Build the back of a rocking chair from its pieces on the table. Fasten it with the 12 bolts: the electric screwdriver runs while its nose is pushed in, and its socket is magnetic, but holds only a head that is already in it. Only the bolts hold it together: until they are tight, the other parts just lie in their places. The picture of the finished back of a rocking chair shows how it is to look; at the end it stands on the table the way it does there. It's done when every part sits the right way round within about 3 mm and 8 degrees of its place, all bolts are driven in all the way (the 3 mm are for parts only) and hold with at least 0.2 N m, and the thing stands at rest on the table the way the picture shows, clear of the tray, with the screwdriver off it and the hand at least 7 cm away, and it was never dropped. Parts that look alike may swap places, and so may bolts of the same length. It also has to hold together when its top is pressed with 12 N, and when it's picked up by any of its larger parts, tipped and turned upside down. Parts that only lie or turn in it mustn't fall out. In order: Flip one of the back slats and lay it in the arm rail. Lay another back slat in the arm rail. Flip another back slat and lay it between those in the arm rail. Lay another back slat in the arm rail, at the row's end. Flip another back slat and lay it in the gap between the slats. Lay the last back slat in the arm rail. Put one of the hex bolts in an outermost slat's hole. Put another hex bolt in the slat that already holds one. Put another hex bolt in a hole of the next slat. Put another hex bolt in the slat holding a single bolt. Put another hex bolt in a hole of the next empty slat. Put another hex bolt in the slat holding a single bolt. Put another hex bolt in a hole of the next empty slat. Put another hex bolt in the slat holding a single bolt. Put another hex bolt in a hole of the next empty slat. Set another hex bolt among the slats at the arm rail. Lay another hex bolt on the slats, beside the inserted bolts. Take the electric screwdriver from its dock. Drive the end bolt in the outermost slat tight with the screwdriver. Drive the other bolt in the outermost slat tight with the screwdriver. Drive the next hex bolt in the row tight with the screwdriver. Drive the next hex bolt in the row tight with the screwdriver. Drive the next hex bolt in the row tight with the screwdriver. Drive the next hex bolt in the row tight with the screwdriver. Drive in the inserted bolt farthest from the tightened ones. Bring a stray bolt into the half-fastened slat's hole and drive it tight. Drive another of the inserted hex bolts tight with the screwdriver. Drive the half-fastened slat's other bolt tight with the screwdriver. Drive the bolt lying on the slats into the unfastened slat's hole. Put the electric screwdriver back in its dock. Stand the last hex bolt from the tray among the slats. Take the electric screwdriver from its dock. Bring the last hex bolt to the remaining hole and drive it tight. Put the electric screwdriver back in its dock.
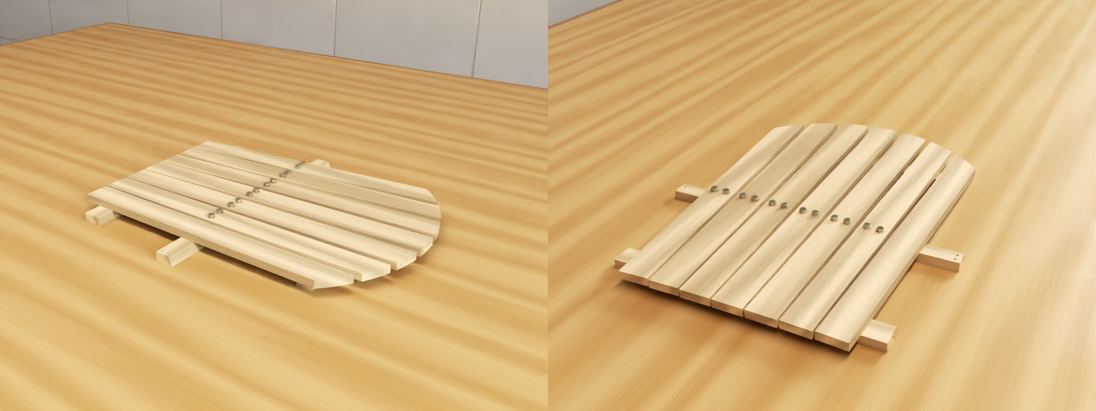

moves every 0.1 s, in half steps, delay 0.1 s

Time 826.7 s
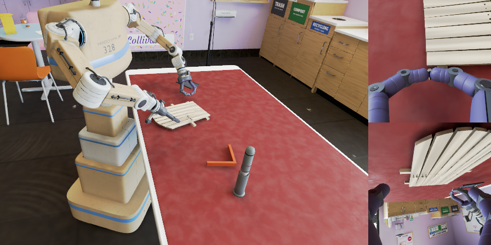C534 R491662511542565564428481566110t500436646i500563647e430591427 L521677591538570439414503450001t500509630i500491631e457606669

L491494463487498493500
L493494463487498493500
L493494463487500493500
L491494461487500493500
L493494461489500493500
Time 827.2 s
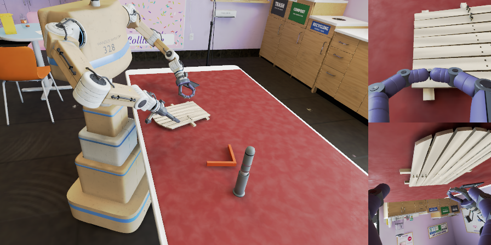C534 R491662511542565564428481566110t500436646i500563647e430591427 L520677581542560432414502449001t500509630i500491631e454612666

L493496461489498493500t500496498
L493496461487498493500
L495494464487500493500
L493494463487500493500
L493494461487500493500e498518477
